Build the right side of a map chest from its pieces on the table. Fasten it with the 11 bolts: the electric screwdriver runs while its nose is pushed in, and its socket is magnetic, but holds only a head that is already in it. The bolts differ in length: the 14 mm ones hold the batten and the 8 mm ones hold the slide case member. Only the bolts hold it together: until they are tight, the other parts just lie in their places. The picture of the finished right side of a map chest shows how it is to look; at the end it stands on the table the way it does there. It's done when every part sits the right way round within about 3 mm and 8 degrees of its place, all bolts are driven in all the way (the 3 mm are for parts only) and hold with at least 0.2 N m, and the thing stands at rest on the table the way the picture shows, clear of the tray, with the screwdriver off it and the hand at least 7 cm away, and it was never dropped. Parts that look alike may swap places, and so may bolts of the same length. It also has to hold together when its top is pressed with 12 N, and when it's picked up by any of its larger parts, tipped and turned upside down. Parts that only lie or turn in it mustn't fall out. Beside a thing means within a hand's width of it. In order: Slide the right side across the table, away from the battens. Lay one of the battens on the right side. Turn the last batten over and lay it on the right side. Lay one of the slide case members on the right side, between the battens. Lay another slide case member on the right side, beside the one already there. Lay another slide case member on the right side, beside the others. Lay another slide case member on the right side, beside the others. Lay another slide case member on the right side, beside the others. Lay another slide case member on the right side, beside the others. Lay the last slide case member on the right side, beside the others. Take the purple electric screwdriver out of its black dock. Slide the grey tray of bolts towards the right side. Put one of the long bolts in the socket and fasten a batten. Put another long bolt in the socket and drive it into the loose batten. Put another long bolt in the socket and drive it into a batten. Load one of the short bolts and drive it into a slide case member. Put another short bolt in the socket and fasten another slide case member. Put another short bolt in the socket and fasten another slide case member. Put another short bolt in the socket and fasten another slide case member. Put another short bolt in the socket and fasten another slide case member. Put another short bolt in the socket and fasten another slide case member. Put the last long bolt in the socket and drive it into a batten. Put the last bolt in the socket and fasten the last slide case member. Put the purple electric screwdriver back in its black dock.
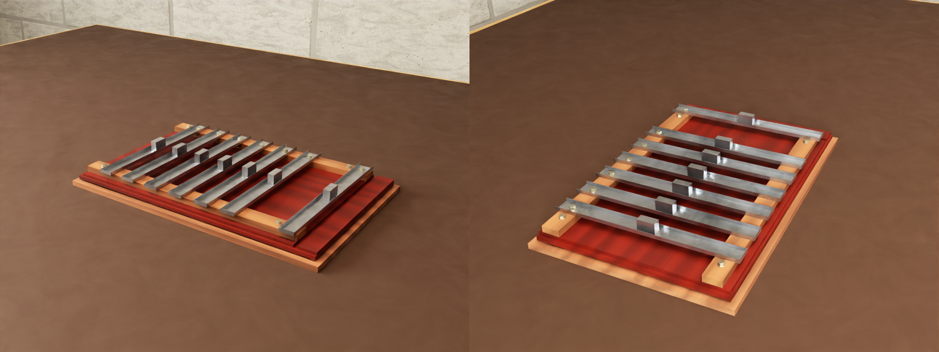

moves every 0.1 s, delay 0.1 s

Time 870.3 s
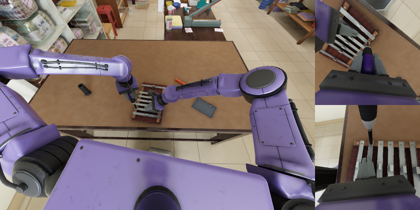C562 R482655328431572495493500600001e575561300 L464626333499600502406500466031e393543299

hold
hold
hold
hold
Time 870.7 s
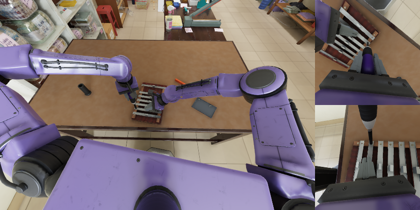C562 R482655328431572495493500600001e575561300 L464626333499600502406500466031e393543299

hold
hold
hold
L500503501
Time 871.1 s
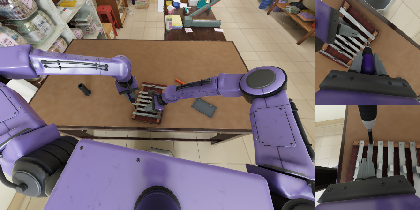C562 R482655328431572495493500600001e575561300 L464626333499600502406499466031e393543299

L500504501
hold
hold
hold
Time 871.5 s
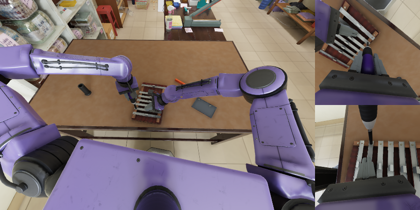C562 R482655328431572495493500600001e575560300 L464627333499600502406499466031e393543300

R500503500
hold
hold
hold
